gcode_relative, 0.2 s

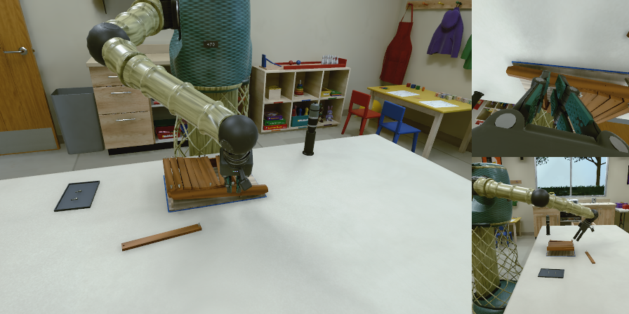R 766 60 86, -52 1 -85, -4 -100 1, 14. Base. Camera 1463 4 517, -89 8 -45, 8 100 2

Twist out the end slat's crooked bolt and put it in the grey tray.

G91 G1 X0.8 Y-0.6 Z-6.2 A0.2 B0.0 C0.6 S14.0
